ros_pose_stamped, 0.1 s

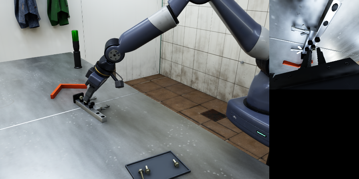R 649 -319 819, 41 -32 -85, 60 80 -1, 20. Base. Camera 814 557 1218, -35 -85 -39, -92 38 0
pose: {position: {x: 0.6493, y: -0.3189, z: 0.8194}, orientation: {x: 0.302, y: 0.914, z: -0.091, w: 0.257}}
gripper: {position: 0.0196}
base: {forward: 0.0000, left: 0.0000, turn_left: 0.000}

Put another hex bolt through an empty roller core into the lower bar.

pose: {position: {x: 0.6385, y: -0.2883, z: 0.8442}, orientation: {x: 0.245, y: 0.938, z: -0.100, w: 0.224}}
base: {forward: -0.0001, left: 0.0002, turn_left: 0.000}
